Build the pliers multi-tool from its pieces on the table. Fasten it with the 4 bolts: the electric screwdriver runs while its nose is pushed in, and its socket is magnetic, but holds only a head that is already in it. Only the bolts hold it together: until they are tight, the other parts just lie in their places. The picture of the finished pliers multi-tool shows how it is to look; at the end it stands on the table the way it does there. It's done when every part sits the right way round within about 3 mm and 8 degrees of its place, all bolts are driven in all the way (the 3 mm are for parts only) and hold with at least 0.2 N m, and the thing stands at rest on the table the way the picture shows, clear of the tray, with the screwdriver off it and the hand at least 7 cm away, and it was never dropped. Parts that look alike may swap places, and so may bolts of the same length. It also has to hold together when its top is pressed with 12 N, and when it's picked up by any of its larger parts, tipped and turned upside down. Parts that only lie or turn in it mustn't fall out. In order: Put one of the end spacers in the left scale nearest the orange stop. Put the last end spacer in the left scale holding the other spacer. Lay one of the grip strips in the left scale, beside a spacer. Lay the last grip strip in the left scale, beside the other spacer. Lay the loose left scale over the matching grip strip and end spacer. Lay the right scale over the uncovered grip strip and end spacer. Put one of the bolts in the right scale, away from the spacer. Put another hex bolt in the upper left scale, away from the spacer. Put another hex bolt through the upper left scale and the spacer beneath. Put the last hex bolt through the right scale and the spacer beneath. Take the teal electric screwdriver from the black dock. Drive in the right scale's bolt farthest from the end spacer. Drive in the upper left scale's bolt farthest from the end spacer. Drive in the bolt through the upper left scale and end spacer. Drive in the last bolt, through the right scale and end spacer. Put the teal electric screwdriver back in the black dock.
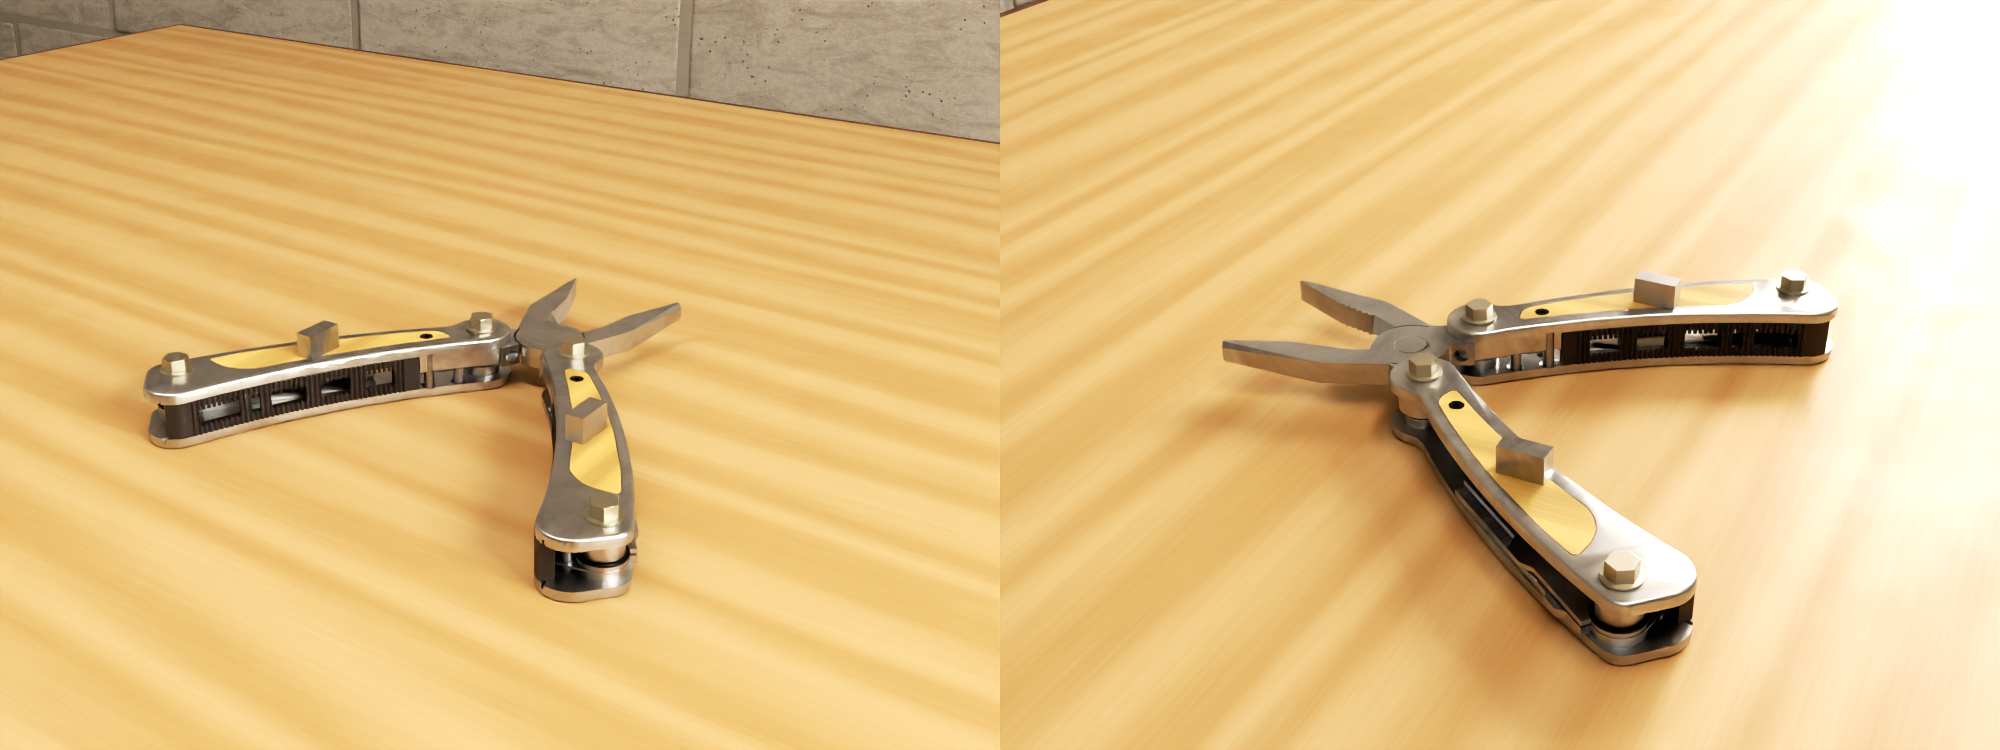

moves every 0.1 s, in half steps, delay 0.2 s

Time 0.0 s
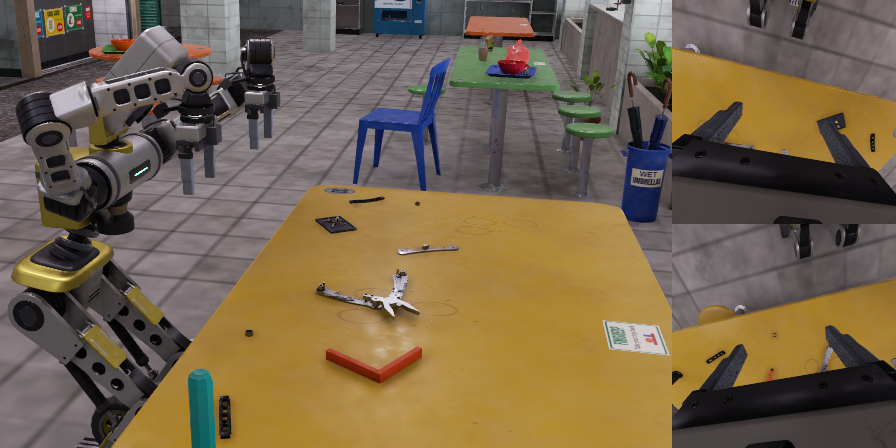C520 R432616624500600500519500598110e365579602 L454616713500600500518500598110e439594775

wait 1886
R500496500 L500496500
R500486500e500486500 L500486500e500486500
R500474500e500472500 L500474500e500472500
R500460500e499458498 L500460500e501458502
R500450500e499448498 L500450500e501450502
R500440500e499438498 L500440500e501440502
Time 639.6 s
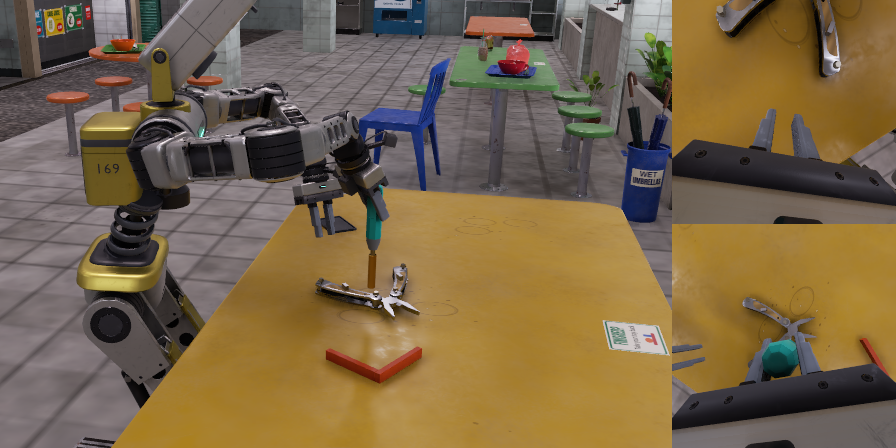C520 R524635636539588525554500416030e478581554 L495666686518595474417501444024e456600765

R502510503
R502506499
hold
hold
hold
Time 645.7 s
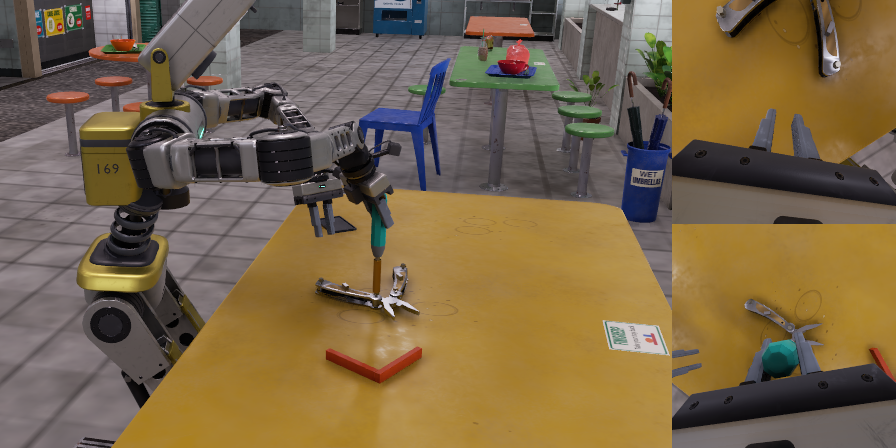C520 R526641638539588526555500417030e480584556 L494666686518595474417501444024e456600765

hold
hold
R500510500
hold
R500510500
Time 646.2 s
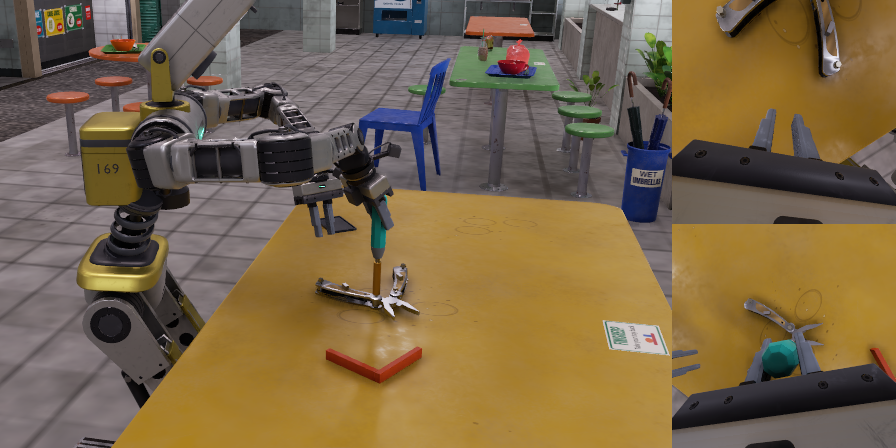C520 R526641638539588526555500417030e480584557 L494666686518595474417501444024e456600765

hold
R500510500
hold
hold
R500510500
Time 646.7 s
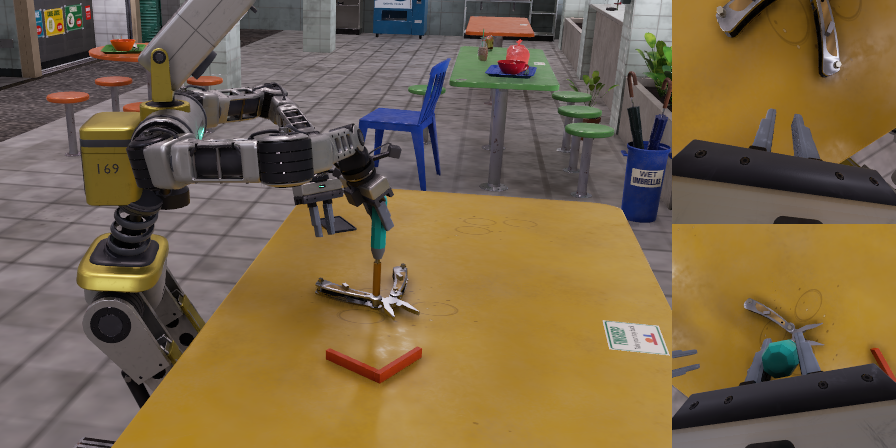C520 R526641638539588526555500417030e480584557 L494666686518595474417501444024e456600765

hold
hold
hold
R500510500
hold
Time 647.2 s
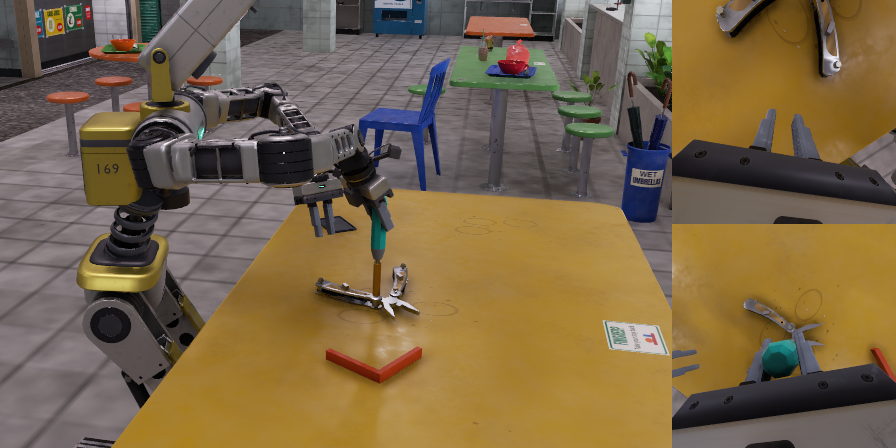C520 R526642638539588526555500417030e480584557 L494666686518595474417501444024e456600765

hold
hold
R499510498
hold
R500510500
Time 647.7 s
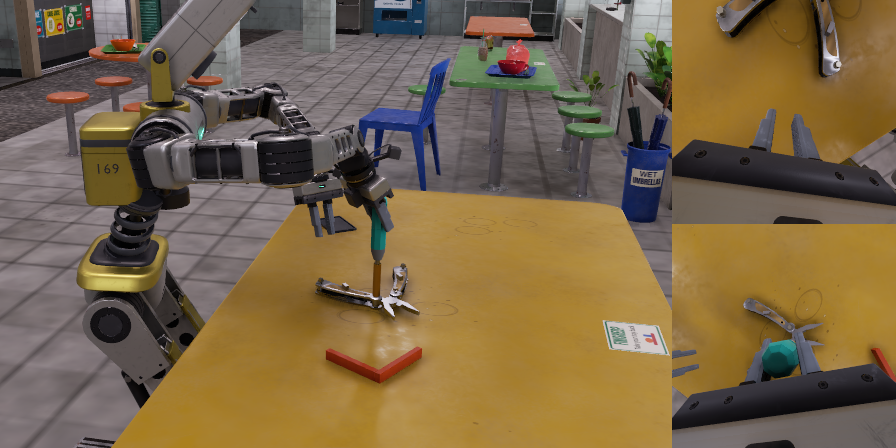C520 R526642638539588526555500417030e480585556 L494666686518595474417501444024e456600765

hold
hold
hold
R500510500
hold
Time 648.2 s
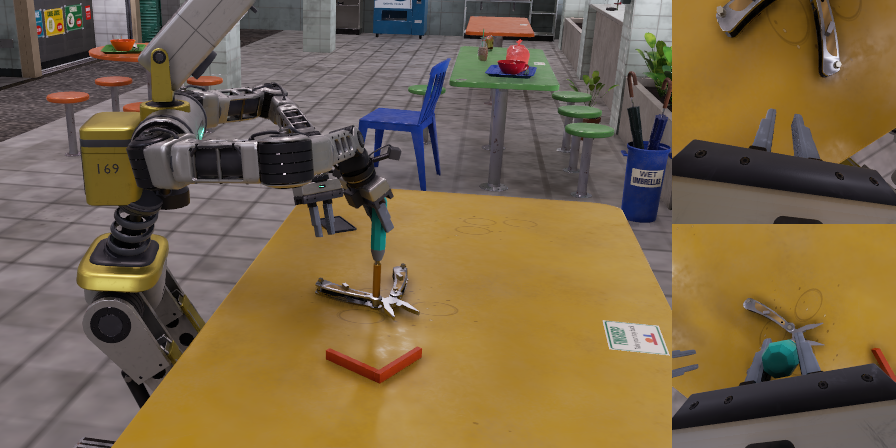C520 R526642638539588526555500417030e480585556 L494666686518595474417501444024e456600765

R500510500
hold
hold
R500510500
hold
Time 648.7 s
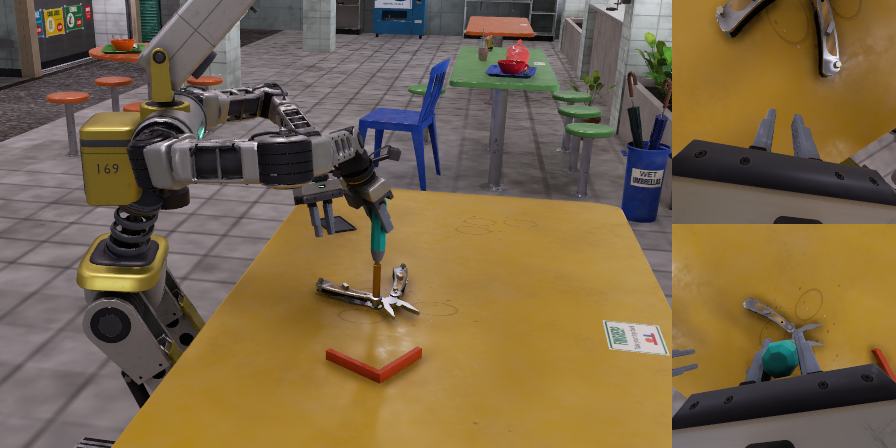C520 R526643638539588526556500417030e480585556 L494666685518595474417501444024e456600765

hold
R500510500
hold
R500512500
hold
hold
R500512500
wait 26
R500510500
R500506500
R500498500
R500492500e498490501
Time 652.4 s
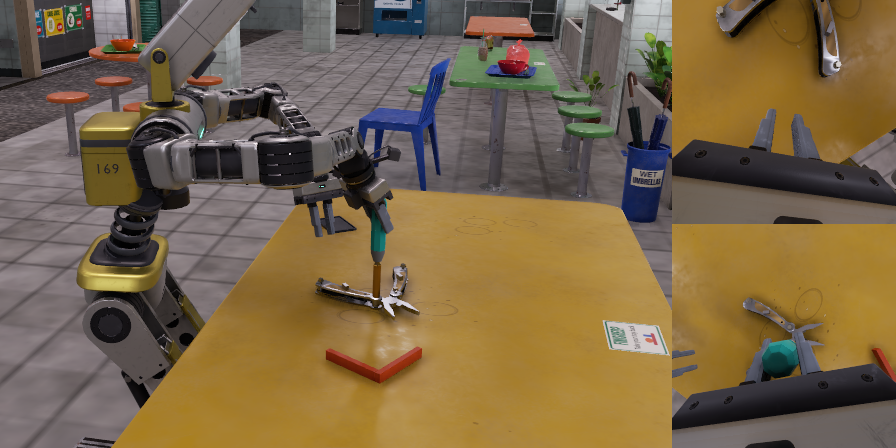C520 R526643638539588526555500417030e480585556 L494666686518595474417501444024e456600765

R503486501
R507478503
R518468510
R532468518
R541478519
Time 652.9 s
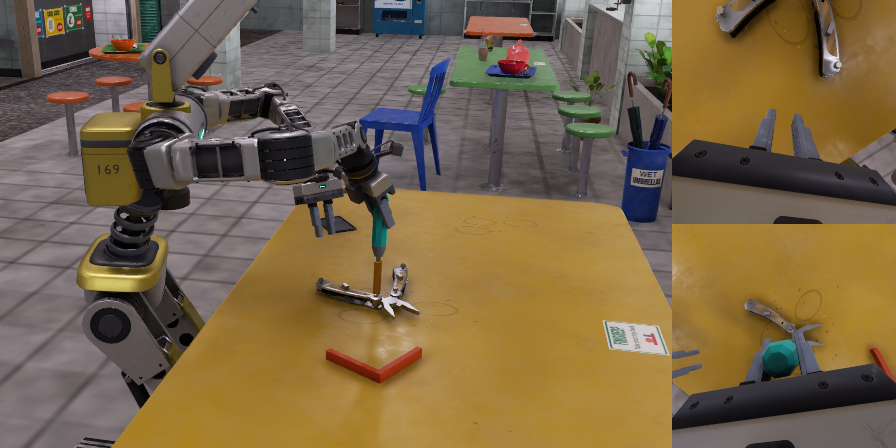C520 R529638639539589526555500417030e480582558 L494666686518595474417501444024e456600765

R541488519
R530500514501500497500
R517506508
R507508503
R503508501
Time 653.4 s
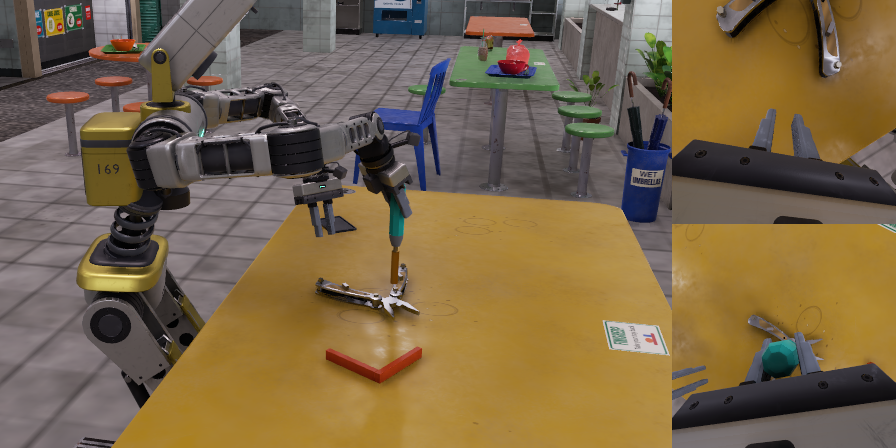C520 R536636643539588526555500417030e483583564 L495666686518595474417501444024e456600765

hold
hold
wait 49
R498500501
R498502501
R499504498
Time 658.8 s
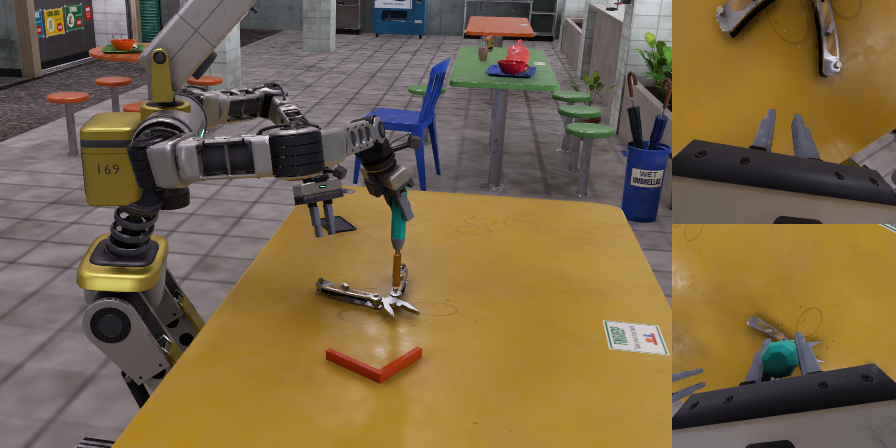C520 R537638643540588526555500417030e484583564 L495666686518595474417501444024e456600765

R499504498
R499504498
R498504501
R500504500
R500508500
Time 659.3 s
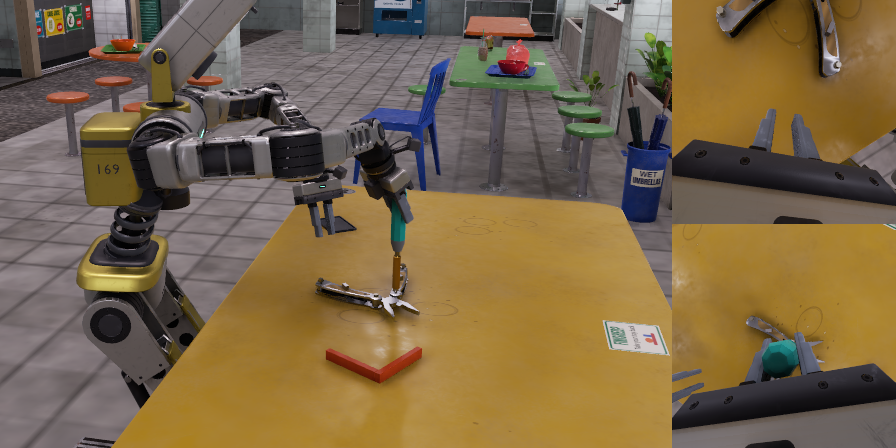C520 R537639643540588526555500417030e484584564 L495666686518595474417501444024e456600765

R500510500
R500512500
R500514500
R500514500
R499514498
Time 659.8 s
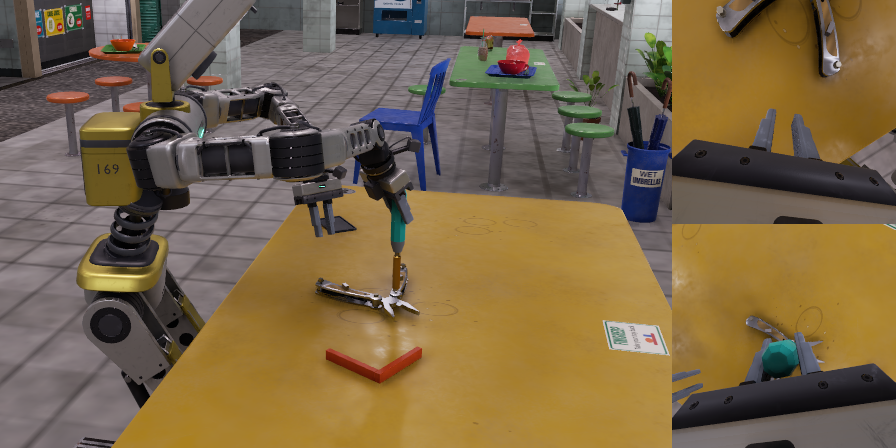C520 R537640643540588526555499417030e484584564 L494666686518595474417501444024e456600765

R501516497
hold
R500508500
hold
R500510500
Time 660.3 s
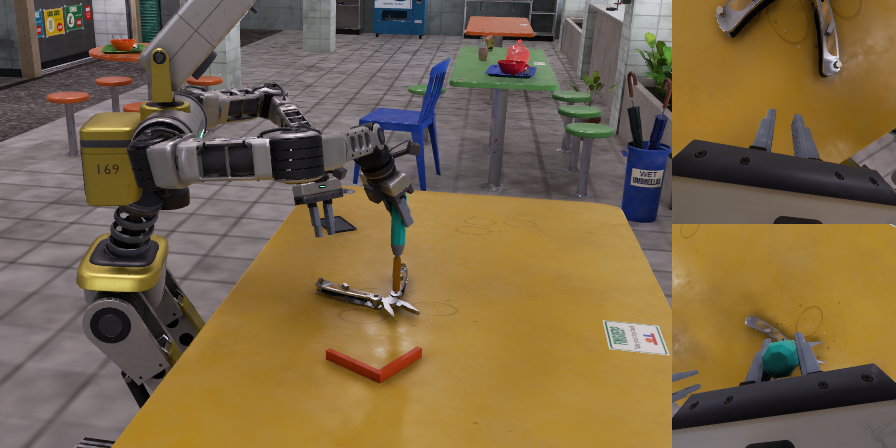C520 R537641643540588526555500417030e484585564 L494666686518595474417501444024e456600765

hold
R500510500
hold
R500510500
hold
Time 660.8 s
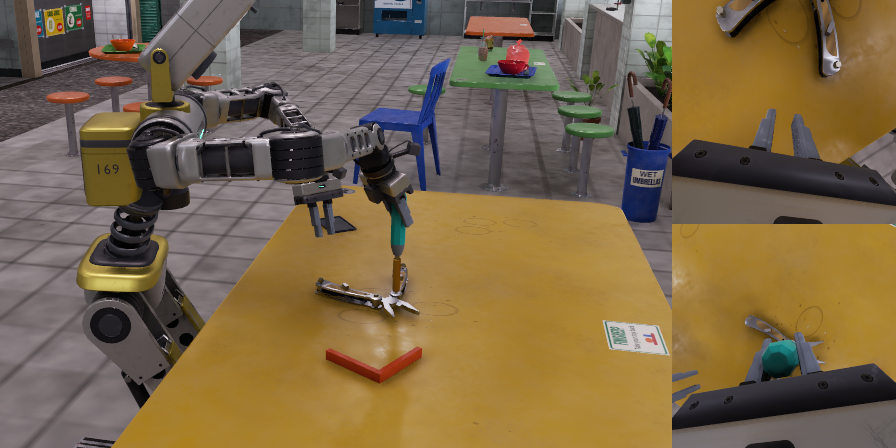C520 R537641643540588526555500417030e484585564 L494666686518595474417501444024e456600765

R500510500
R500510500
hold
R500510500
hold
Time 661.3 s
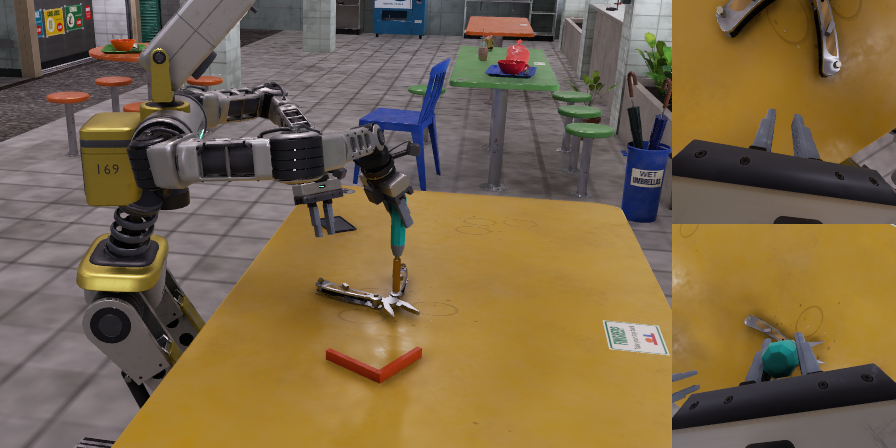C520 R537642643540588526555500417030e484585564 L494666686518595474417501444024e456600765

R500510500
hold
R500510500
hold
R500510500
